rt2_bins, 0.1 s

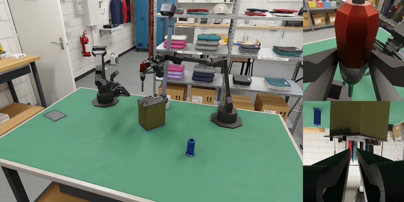R 308 -151 981, -11 93 -35, -98 -16 -11, 8. L 275 -64 1127, 79 -52 -32, -53 -85 6, 33. Camera 1341 318 1507, -85 -26 -45, -29 96 0

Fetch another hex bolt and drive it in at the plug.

0 134 115 122 121 112 136 224 119 137 131 124 133 130 167
